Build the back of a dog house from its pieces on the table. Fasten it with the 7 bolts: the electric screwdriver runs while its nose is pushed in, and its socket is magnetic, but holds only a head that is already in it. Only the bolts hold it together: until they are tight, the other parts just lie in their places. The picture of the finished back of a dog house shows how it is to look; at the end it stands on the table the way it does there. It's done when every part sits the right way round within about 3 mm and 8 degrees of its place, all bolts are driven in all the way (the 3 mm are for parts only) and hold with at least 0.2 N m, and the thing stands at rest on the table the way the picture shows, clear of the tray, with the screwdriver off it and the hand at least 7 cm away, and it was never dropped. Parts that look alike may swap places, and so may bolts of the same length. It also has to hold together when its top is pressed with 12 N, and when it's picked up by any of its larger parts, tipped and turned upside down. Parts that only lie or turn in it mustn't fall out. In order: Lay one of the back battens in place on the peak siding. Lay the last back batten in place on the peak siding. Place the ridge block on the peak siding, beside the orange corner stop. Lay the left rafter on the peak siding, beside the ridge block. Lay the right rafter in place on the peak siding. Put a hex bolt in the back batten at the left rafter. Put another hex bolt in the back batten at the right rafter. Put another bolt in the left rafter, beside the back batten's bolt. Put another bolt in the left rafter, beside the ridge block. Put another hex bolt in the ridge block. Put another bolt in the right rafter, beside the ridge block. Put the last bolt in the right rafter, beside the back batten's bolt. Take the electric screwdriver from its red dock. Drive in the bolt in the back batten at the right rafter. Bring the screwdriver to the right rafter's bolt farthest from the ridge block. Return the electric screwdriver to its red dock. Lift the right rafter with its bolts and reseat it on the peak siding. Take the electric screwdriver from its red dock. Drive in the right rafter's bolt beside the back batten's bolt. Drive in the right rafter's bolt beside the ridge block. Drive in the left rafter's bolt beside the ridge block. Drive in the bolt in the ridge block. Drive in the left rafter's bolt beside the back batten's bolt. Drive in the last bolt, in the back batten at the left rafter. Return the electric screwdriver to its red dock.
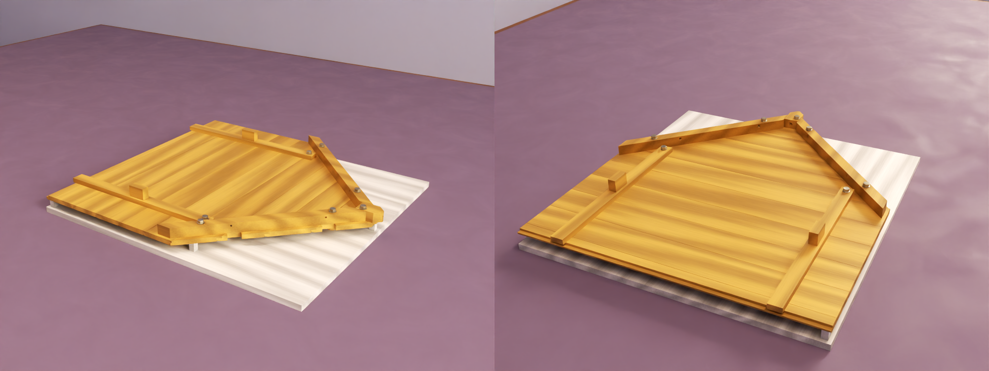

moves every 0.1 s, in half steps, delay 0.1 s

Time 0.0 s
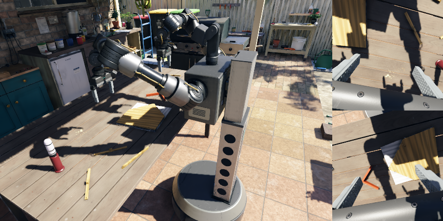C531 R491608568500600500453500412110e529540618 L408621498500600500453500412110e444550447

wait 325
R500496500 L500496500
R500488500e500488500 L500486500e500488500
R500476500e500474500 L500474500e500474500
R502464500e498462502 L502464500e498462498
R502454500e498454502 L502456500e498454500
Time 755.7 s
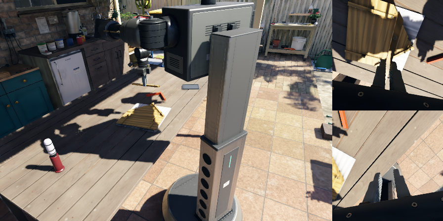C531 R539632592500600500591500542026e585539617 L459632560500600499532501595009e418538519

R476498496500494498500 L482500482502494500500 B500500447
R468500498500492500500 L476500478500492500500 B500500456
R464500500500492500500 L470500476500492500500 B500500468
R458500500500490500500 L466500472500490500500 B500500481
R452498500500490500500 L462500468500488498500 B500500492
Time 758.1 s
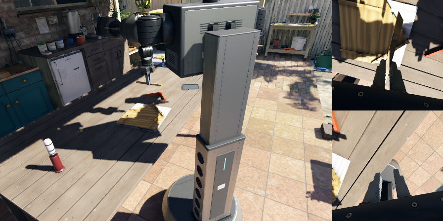C531 R544632592500600500592500538026e597539607 L463632563500600499536501593009e417537534

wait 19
L498504500500496500500
L492516502500490500500
L484530506500482500500
L474546512500472500500
L464560516500464500500
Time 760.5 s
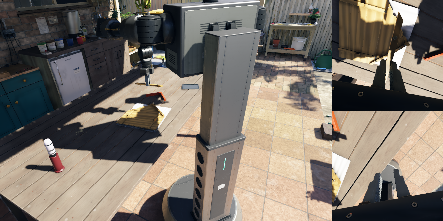C531 R544632592500600500592500538026e597539607 L461635564500600499530501595009e417540533

L454572518502456500500
L450580520502450502500
L452584522502448502500
L454582524500450502500
L454580522502450502500
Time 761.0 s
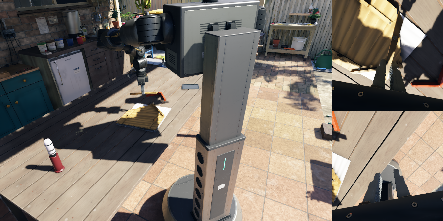C531 R543632592500600500592500538026e597539607 L450654568500600499490501600009e416553530

L460578518502456502500
L468578514502468500500e524548500
L480564510502482500500
L490548504
L498528502
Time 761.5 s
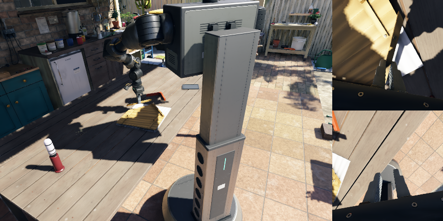C531 R543632592500600500592500538026e597539607 L441674573500600499458501591009e422566529

L500512500500500500500
hold
hold
hold
hold
hold
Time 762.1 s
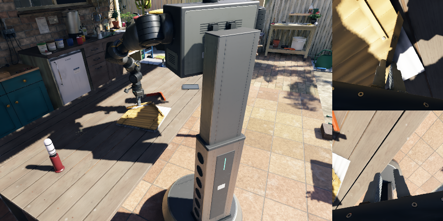C531 R544632592500600500592500538026e597539607 L440678573500600499457500590009e424569529

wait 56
L502502500
L504508500
L504510500502498498500
L502510500
L502506502
L502504502
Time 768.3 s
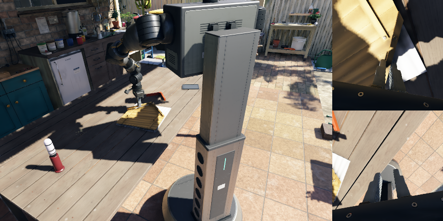C531 R544632592500600500592500538026e597539607 L441680573501600500457500590009e424570529

L502502500
L502504500
L502504500
L502504500
L502504498
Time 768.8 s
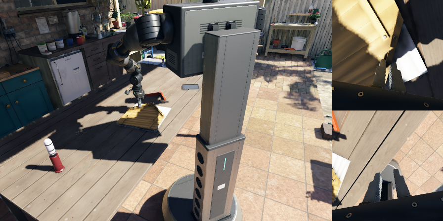C531 R544632592500600500592500538026e597539607 L441681573501600500457500590009e425571529

L502506498
L502506498
L502506498498502502500
L502508498
L502510498
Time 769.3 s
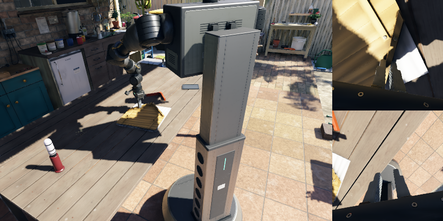C531 R544632592500600500592500538026e597539607 L441681573501600501457500590009e425572529

L502510498
hold
hold
hold
hold
